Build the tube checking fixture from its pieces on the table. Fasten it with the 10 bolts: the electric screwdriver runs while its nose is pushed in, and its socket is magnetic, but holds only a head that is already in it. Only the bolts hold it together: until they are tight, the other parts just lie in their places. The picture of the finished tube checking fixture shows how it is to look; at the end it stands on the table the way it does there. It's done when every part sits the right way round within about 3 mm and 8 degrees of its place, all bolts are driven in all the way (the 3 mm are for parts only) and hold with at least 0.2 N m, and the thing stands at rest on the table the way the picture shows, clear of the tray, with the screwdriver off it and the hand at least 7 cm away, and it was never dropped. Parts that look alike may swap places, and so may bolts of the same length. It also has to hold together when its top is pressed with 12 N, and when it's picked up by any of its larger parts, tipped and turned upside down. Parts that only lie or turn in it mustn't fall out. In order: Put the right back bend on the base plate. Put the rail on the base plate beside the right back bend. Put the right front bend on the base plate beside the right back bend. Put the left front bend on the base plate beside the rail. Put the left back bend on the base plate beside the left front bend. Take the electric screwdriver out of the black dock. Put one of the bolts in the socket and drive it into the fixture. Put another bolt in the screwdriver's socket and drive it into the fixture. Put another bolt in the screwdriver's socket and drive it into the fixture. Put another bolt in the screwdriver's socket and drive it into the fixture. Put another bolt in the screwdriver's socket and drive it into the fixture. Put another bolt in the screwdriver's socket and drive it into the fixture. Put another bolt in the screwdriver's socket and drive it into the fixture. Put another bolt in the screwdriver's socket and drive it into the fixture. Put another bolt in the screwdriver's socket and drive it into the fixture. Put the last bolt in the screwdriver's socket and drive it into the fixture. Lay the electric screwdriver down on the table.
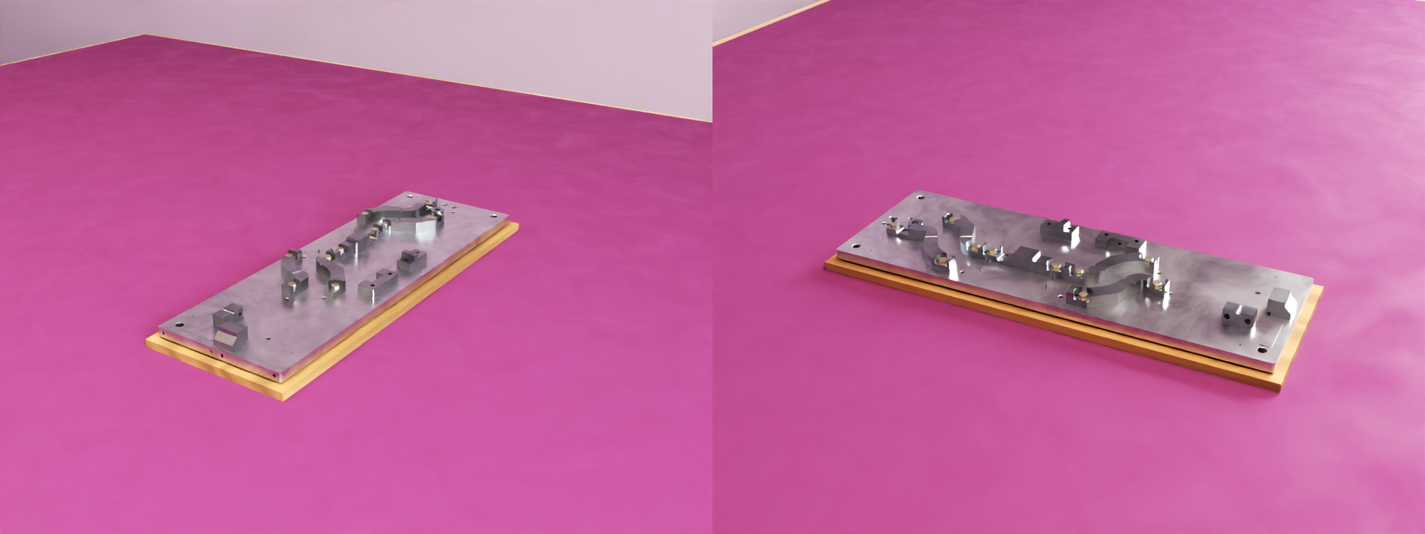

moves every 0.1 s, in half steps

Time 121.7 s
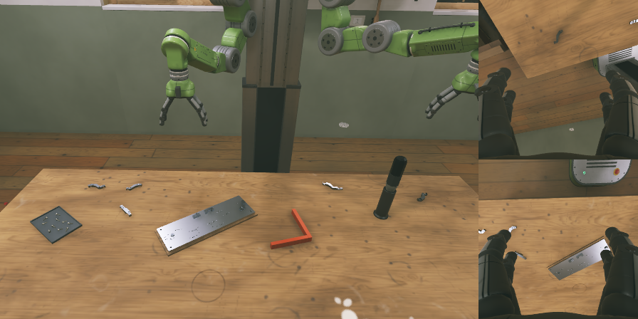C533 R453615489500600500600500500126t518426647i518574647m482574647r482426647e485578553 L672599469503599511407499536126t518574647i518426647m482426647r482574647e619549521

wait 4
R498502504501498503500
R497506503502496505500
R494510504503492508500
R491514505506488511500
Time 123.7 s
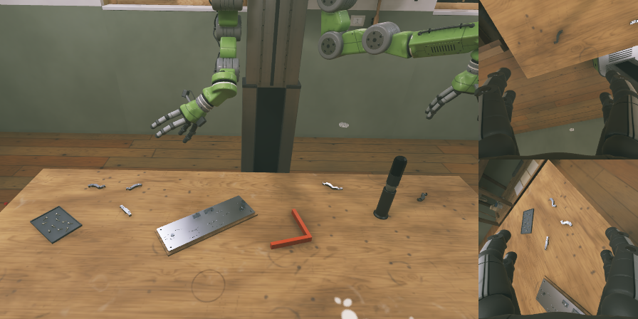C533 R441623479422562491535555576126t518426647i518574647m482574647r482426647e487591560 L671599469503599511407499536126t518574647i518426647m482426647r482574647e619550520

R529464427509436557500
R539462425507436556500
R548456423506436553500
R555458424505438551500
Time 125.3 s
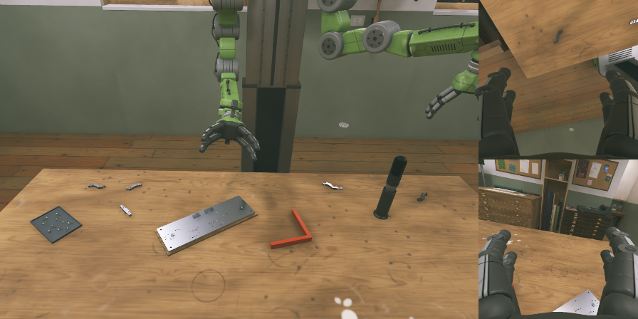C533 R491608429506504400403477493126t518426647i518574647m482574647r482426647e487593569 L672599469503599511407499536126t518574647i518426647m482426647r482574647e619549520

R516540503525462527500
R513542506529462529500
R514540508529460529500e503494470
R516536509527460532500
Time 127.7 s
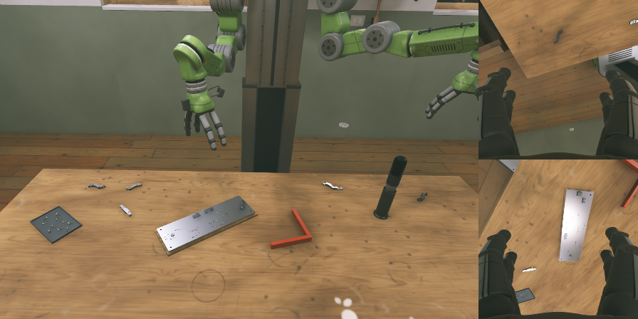C533 R472613455509599496565491424126t518426647i518574647m482574647r482426647e482572532 L672599469503599511407499536126t518574647i518426647m482426647r482574647e619550521

R471482511507490514500 Le498494499
R479484508504492511500
R484488506503494508500
R489494506
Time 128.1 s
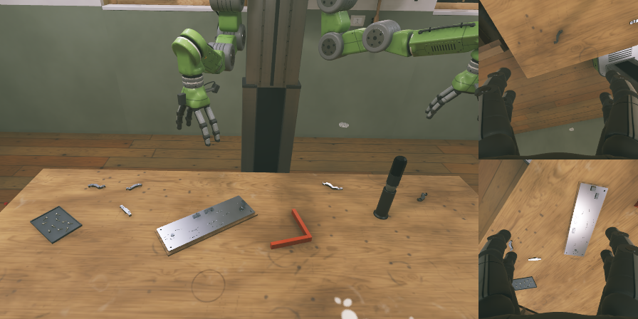C533 R467610457501600500570499429126t518426647i518574647m482574647r482426647e481570531 L672599469503599511407499536126t518574647i518426647m482426647r482574647e619549521

hold
hold
hold
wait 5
R499502502 L498502504
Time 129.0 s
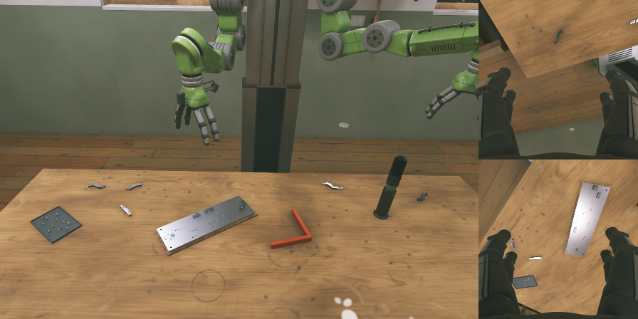C533 R467610457500600500570500429126t518426647i518574647m482574647r482426647e481570531 L672599469503599511407499536126t518574647i518426647m482426647r482574647e619549521

R499510502 L498510504
R498522504e499522497 L499520502e501524498
R497532503 L499532502
R499544502e500546496 L497542503e499546497
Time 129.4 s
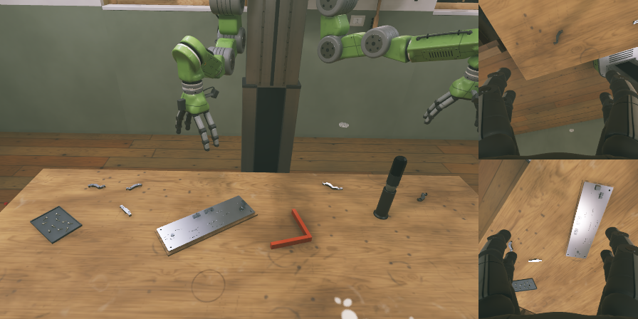C533 R467615457500600500570500429126t518426647i518574647m482574647r482426647e481574531 L672604469503599511407499536126t518574647i518426647m482426647r482574647e619553521

R499550502e500556496 L497548501e499554497
R498560504e499562497 L497560503e501564498
R497562501e499564497 L499560502e501564498
R499566502e499568497 L499566502e501568498
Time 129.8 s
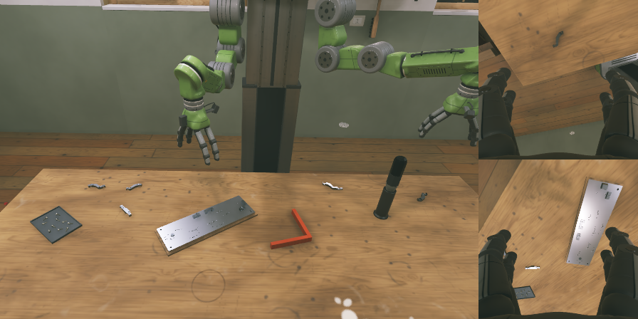C533 R467629457501600500570500429126t518426647i518574647m482574647r482426647e481587531 L671618469503599511407499536126t518574647i518426647m482426647r482574647e619566521

R499570502e499572497 L499570502e501572498
R499570502e499572497 L498570504e498574499
R498568504e501570498 L498568504e498570499
R498566504e501566498 L499564502e498566499
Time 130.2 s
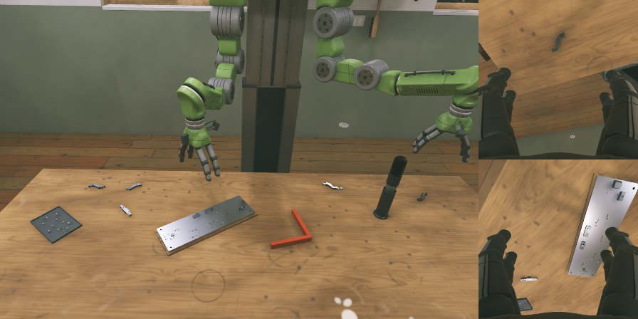C533 R467644457500600500570500429126t518426647i518574647m482574647r482426647e481603531 L672634469503599511407499536126t518574647i518426647m482426647r482574647e619582521

R499560502e501562498 L499558502e499562497
R499554502e499554497 L499552502e499556497
R499544502e499546497 L497546503
R499536502 L497534501
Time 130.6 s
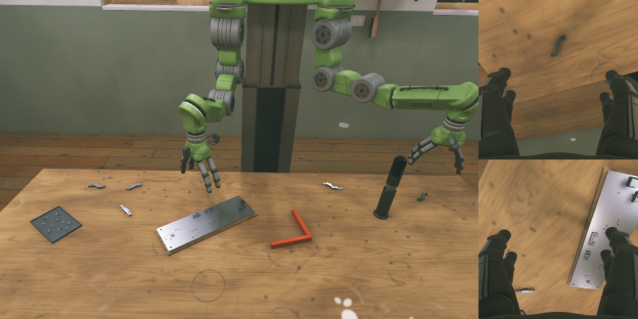C533 R467656457500600500570500429126t518426647i518574647m482574647r482426647e481615531 L671645469503599511407499536126t518574647i518426647m482426647r482574647e619594521

R499524502e499526497 L499522502e501524498
R497512501 L499512502
R498506504 L498506504
hold
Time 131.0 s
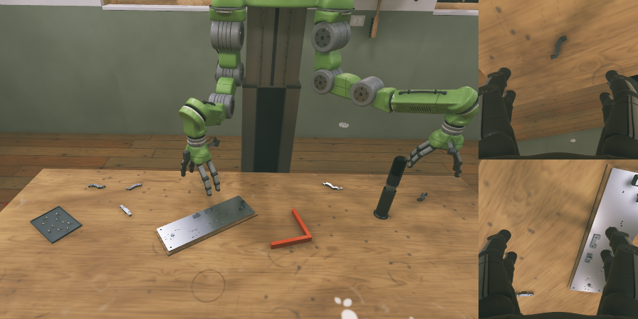C533 R467658457500600500570500429126t518426647i518574647m482574647r482426647e481618531 L672647469503599511407499536126t518574647i518426647m482426647r482574647e619597521

hold
hold
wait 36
Lt500499500i500501500m500501500r500499500
L499506502t500493500i500507500m500507500r500493500
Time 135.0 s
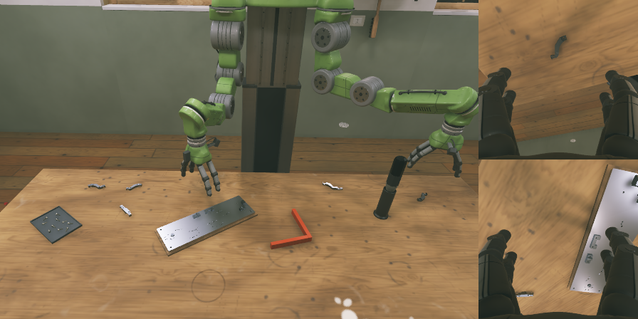C533 R467658457500600500570500429126t518426647i518574647m482574647r482426647e481618531 L672648469503599511407499536126t518573647i518427647m482427647r482573647e619598521

L497518501t500488500i500512500m500512500r500488500
L497536503t500489500i500511500m500511500r500489500
L497554503501500498500t500491500i500511500m500511500r500489500
L497566503t500494500i500511500m500511500r500489500
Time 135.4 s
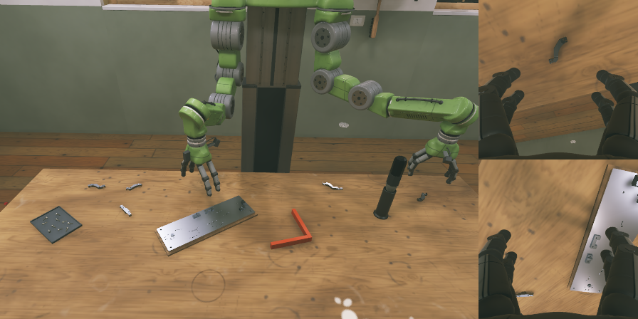C533 R467658457501600500570500429126t518426647i518574647m482574647r482426647e481618531 L671657469503599512407499536103t518560647i518441647m482441647r482559647e618601521

L497574503t500495500i500511500m500511500r500489500
L499566502t500495500i500511500m500511500r500489500
L499552502t500494500i500511498m500511498r500489498
L497534501t500492500i500511494m500511494r500489494
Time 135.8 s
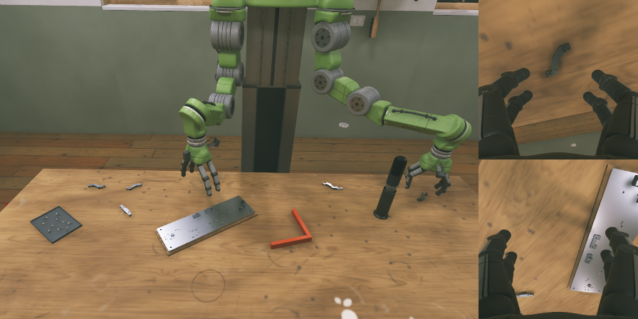C533 R467658457500600500570500429126t518426647i518574647m482574647r482426647e481618531 L671671470503599512407499536083t518553647i518455646m482455646r482545646e618607521

L497520501t500492500i500512489m500512489r500488489
L499508502t500491498i500513486m500513486r500487486
Lt500491494i500511489m500511489r500489489
Lt500491491i500510494m500510494r500490494
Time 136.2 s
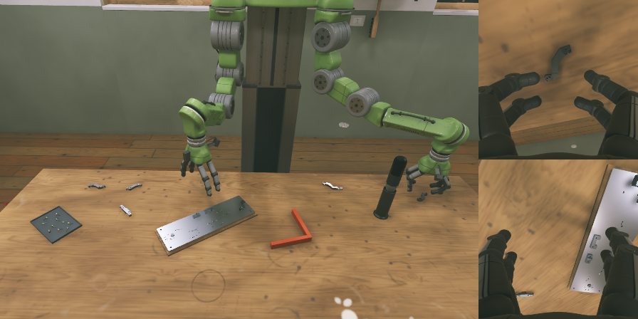C533 R467658457500600500570500429126t518426647i518574647m482574647r482426647e481618531 L671673469504599512407499536055t518541643i518470632m482470632r482530632e617609521

Lt500491488i500509498m500509498r500491498
Lt500489489i500511499m500511499r500489499
Lt500490493i500506500m500506500r500494500
Lt500492497i500505500m500505500r500495500
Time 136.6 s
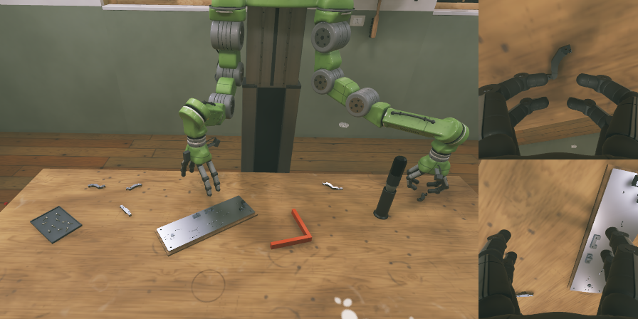C533 R467658457500600500570500429126t518426647i518574647m482574647r482426647e481618531 L671673469504599512407499536033t518529631i518480631m482480631r482520631e617609522

Lt500492499
Lt500493499
hold
Lt500495500
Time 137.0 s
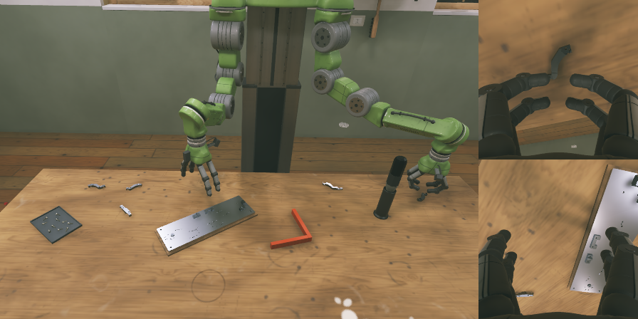C533 R467658457500600500570500429126t518426647i518574647m482574647r482426647e481618531 L671673469504599512407499536024t518521630i518482631m482482631r482518631e617609522

Lt500498499i500505498m500505498r500495498
Lt500494497i500511495m500511495r500489495
Lt500499500i500499500m500499500r500501500
Li500497501m500497501r500503501
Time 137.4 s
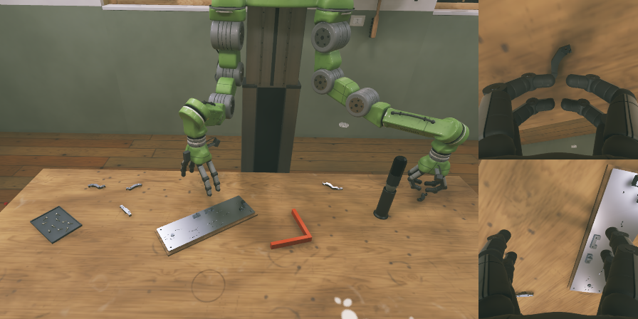C533 R467658457500600500570500429126t518426647i518574647m482574647r482426647e481618531 L671673469504599512407499536015t518517629i518487629m482487629r482513629e617609522

Li500494503m500494503r500506503
hold
hold
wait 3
L500502500t500497499i500502499m500502499r500498499
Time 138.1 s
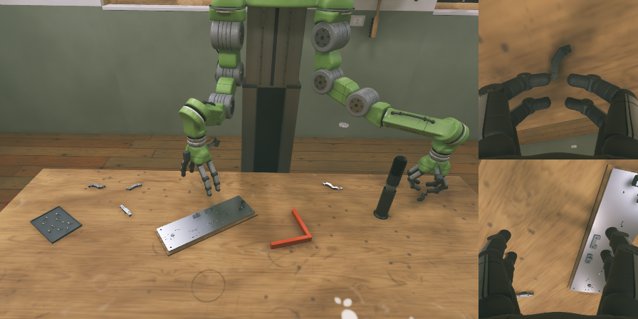C533 R467658457500600500570500429126t518426647i518574647m482574647r482426647e481618531 L671673469504599512407499536020t518518631i518482631m482482631r482518631e617609522

L503510499t500495498i500506497m500506497r500494497
L505516498t500492497i500511495m500511495r500489495
L505518498498500499500t500492496i500512494m500512494r500488494
L503516499t500502502i500497502m500497502r500503502
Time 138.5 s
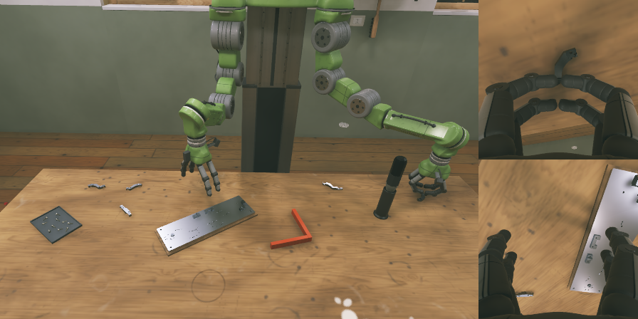C533 R467658457500600500570500429126t518426647i518574647m482574647r482426647e481618531 L672676469504599511407499536001t518510627i518493626m482493626r482507626e618609521

L500510500
L499506502
hold
hold
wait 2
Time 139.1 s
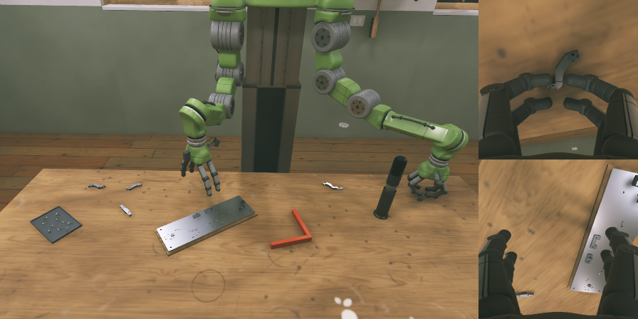C533 R467658457500600500570500429126t518426647i518574647m482574647r482426647e481618531 L672678469504599511407500536015t518515631i518485630m482485630r482515630e618610521

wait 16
Lt500497500i500502500m500502500r500498500
Lt500494500i500505500m500505500r500495500
hold
Lt500496500i500505500m500505500r500495500
Lt500501500i500505500m500505500r500495500
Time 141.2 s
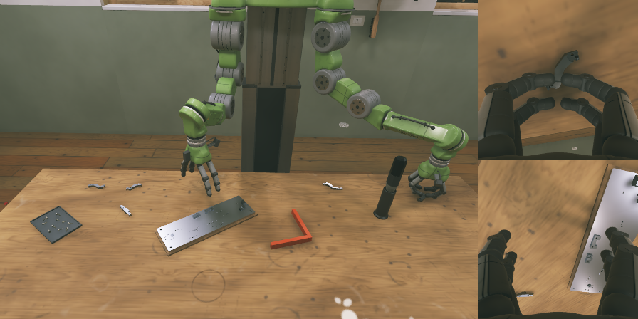C533 R467658457500600500570500429126t518426647i518574647m482574647r482426647e481618531 L672678469504599511407500536006t518510631i518488631m482489630r482511630e618610521

Li500499500m500505500r500495500
Lm500505500r500495500
Lt500499499i500502499m500501500r500499500
Lt500496498i500506498m500503498r500497498
Lt500495497i500509496m500505496r500495496
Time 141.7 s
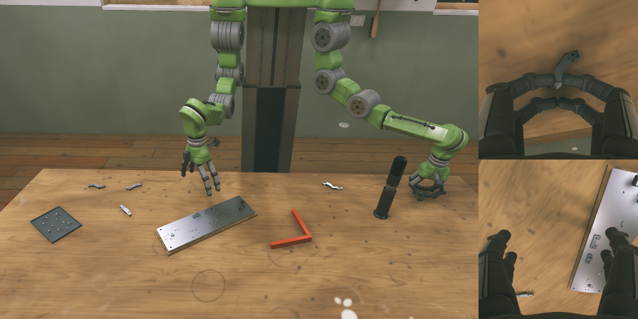C533 R467658457500600500570500429126t518426647i518574647m482574647r482426647e481618531 L672678469504599511407500536006t518511630i518490630m482493631r482507631e618610521

Lt500496498i500507497m500504497r500496497
hold
Lt500496498i500507497m500504498r500496498
L498496504
hold
L499492502
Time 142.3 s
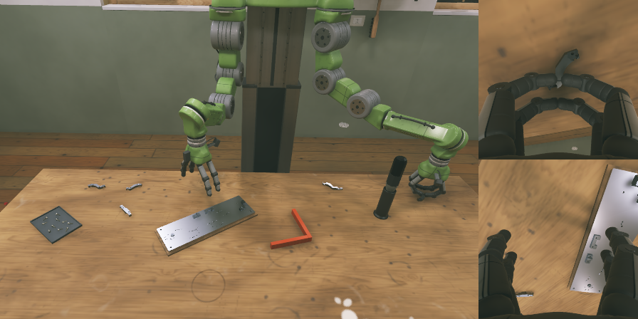C533 R467658457500600500570500429126t518426647i518574647m482574647r482426647e481618531 L672677469504599511407500536004t518511631i518491631m482494629r482506629e618610521

L500488500
L497486501
L497484501
L497482501
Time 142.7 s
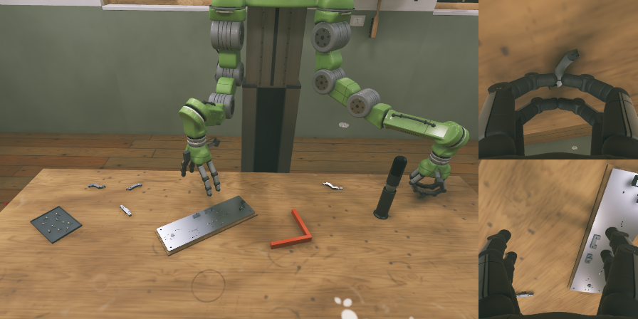C533 R467658457500600500570500429126t518426647i518574647m482574647r482426647e481618531 L672675469504599511407500536004t518511631i518491631m482494629r482506629e618609521

L500484500
L499490502
L501492503
hold
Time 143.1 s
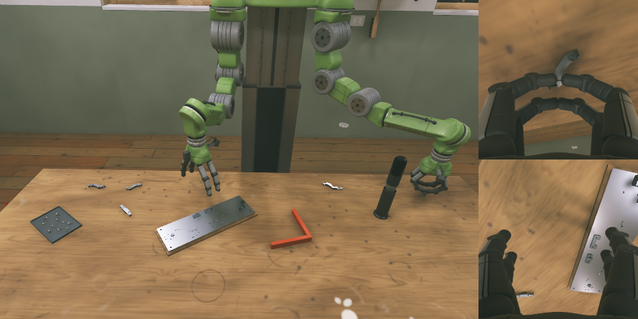C533 R467658457500600500570500429126t518426647i518574647m482574647r482426647e481618531 L672673469504599511407500536004t518511631i518491631m482494629r482506629e618608521

L499496502
hold
hold
hold
hold
hold
hold
hold
hold
Li500507496
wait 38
L499496502
L499492502
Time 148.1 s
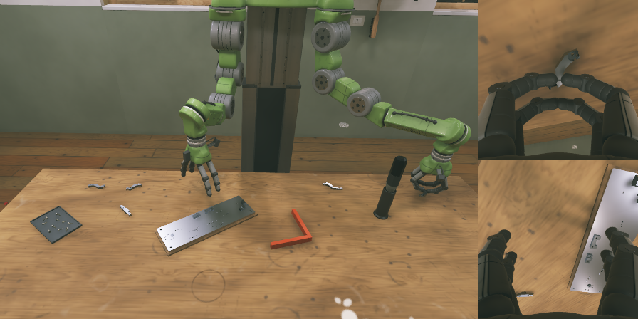C533 R467658457500600500570500429126t518426647i518574647m482574647r482426647e481618531 L672673469504599511407500536004t518511631i518491631m482494629r482506629e618608521

L498488504
L498484504
L498482508499500502500
L498480514
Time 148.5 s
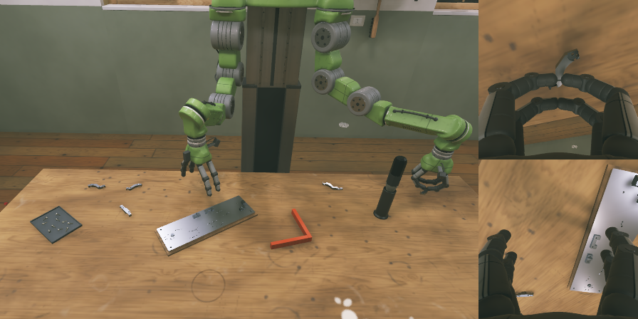C533 R467658457500600500570500429126t518426647i518574647m482574647r482426647e481618531 L672670469504599511407499536004t518511631i518491631m482494629r482506629e618607521

L498478523497500501500
L499474530
L498474539497500501500e490508526
L495474544497500503500
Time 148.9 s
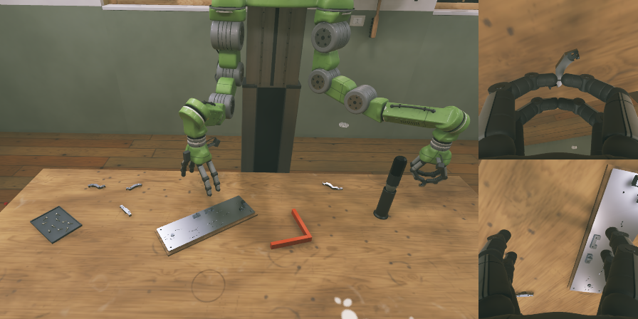C533 R467658457500600500570500429126t518426647i518574647m482574647r482426647e481618531 L672665475503600509407500537004t518511631i518491631m482494629r482506629e616608526

L495476548495500502500
L496478551495500502500
L496484551497500503500
L494488546497500503500
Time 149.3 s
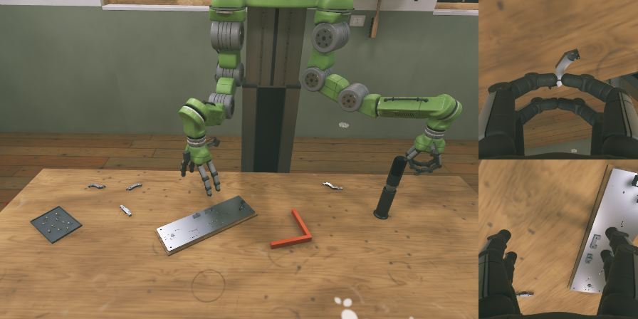C533 R467658457500600500570500429126t518426647i518574647m482574647r482426647e481618531 L671660486502600505407500537004t518511631i518491631m482494629r482506629e612609534

L496490538
L498490532499500502500
L498492523499500502500
L499494517
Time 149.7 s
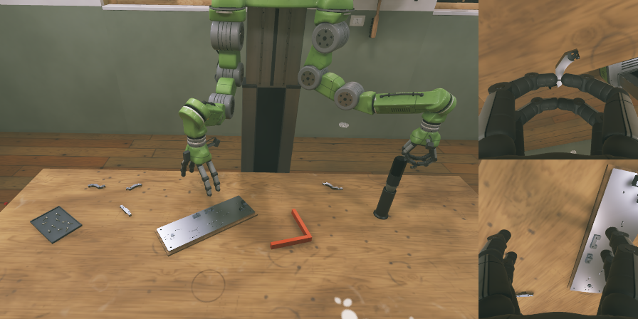C533 R467658457500600500570500429126t518426647i518574647m482574647r482426647e481618531 L670659492501600503407500537004t518511631i518491631m482494629r482506629e610609538

L499496511499500502500
hold
L499498502
hold
hold
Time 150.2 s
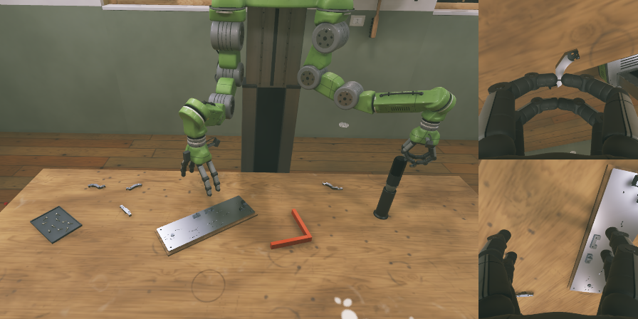C533 R467658457500600500570500429126t518426647i518574647m482574647r482426647e481618531 L670658493500600503407499537004t518511631i518491631m482494629r482506629e609609539

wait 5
B500498499
B502492497
B504483494
B506472490
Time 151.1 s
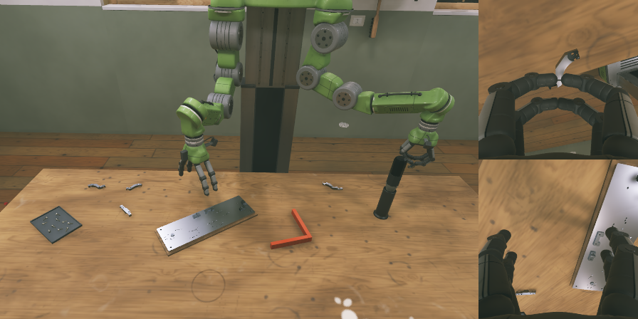C533 R463658457500600500570500428126t518426647i518574647m482574647r482426647e477618530 L667659492500600502407499538004t518511631i518491631m482494629r482506629e606609537

B508463486
B509455483
B511448480
B512441478
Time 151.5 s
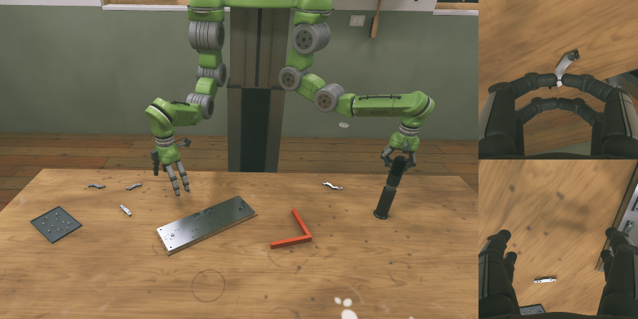C533 R437658457500600500566500425126t518426647i518574647m482574647r482426647e456618530 L643658481500600503409499542004t518511631i518491631m482494629r482506629e584609530

R499500502500498500500 B512438477
B512435475
R498498504500500500500 B513433475
B514433475
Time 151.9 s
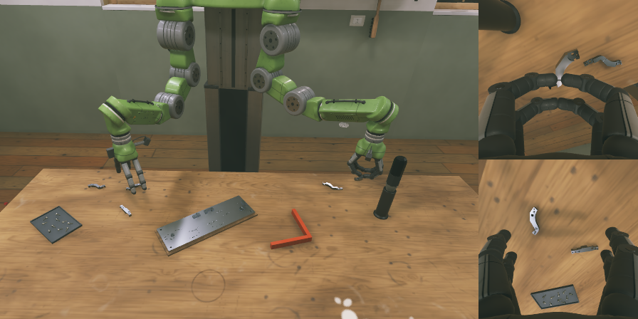C533 R401658460500600500561500421126t518426647i518574647m482574647r482426647e425618531 L607658469500600503413499549004t518511631i518491631m482494629r482506629e553609522

B513435475
B512439476
B512443478
B511448481
